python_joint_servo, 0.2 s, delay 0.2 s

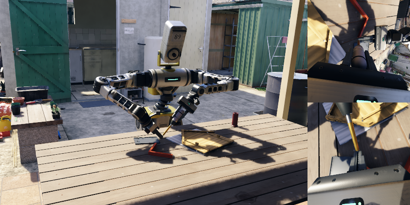R joints 94 71 -119 109 -52 46 -77, 381 -208 56, 0 66 -75, 100 -1 0, 2. L joints 89 22 -92 106 -86 47 61, 385 -107 159, 0 -66 -76, -36 -71 61, 32. Torso joints 340. Base. Camera 1786 -891 666, -88 40 -25, 41 91 3
right.servo_j([1.637, 1.233, -2.070, 1.898, -0.909, 0.811, -1.342])
right.gripper.move(0.002)
left.servo_j([1.556, 0.376, -1.610, 1.842, -1.509, 0.822, 1.068])
left.gripper.move(0.032)
torso.move(0.340)
base.move(0.000, 0.000, 0.000)

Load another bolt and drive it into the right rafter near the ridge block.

right.servo_j([1.647, 1.238, -2.065, 1.906, -0.903, 0.820, -1.337])
right.gripper.move(0.000)
left.servo_j([1.539, 0.370, -1.584, 1.839, -1.506, 0.839, 0.163])
left.gripper.move(0.022)
torso.move(0.335)
